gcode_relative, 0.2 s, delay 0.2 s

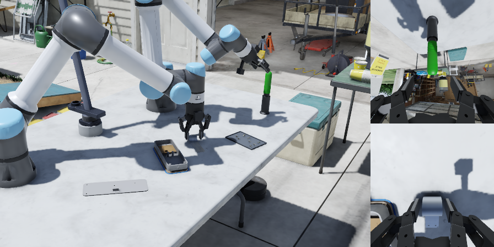R 410 185 36, 1 0 -100, 62 79 1, 50. L 488 616 238, 26 72 -64, -94 34 0, 72. Camera 1243 -1134 758, -51 76 -40, 83 56 2

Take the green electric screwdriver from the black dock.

T2 G91 G1 X3.1 Y6.6 Z-7.2
